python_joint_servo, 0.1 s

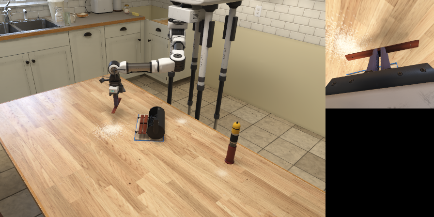R joints -52 80 91 88 100 88 11, 798 73 100, 0 0 -100, -74 -68 0, 7. Torso joints 685. Base. Camera 1571 1299 891, -60 -63 -50, -74 67 4
arm.servo_j([-0.903, 1.389, 1.591, 1.527, 1.751, 1.544, 0.198])
arm.gripper.move(0.007)
torso.move(0.685)
base.move(0.000, 0.000, 0.000)

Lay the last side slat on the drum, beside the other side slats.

arm.servo_j([-0.987, 1.394, 1.585, 1.504, 1.746, 1.546, 0.281])
arm.gripper.move(0.004)
torso.move(0.682)
